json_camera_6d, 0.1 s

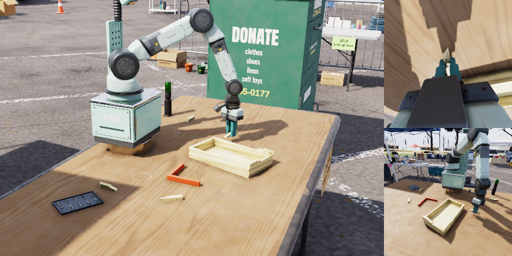R 181 24 2101, -2 94 34, 69 25 -68, 13. Camera 770, 2 -94 -34
{"arm": {"position": [0.181, 0.024, 2.101], "rotation": [0.727, -0.219, 0.650, 0.686, 0.255, -0.681], "gripper": 0.013}}

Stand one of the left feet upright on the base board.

{"arm": {"position": [0.171, 0.013, 2.082], "rotation": [0.525, -0.274, 0.806, 0.851, 0.196, -0.487], "gripper": 0.000}}
